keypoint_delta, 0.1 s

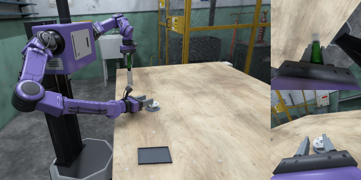R 40 417 867, 78 11 61, 62 0 -79, 45. L -61 312 1230, 0 100 0, -92 0 -39, 30. Camera 469, -2 38 92, 100 5 0

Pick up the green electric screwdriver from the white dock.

R515470483450524534504522505 L500447499527501511472501488
